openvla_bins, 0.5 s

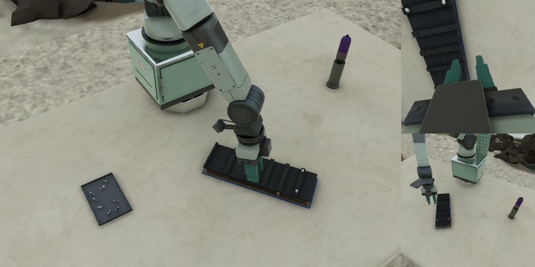R 143 99 1013, 18 73 65, -37 67 -64, 30. Camera 898, -1 -69 -72

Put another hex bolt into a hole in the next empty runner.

44 116 131 147 90 160 81
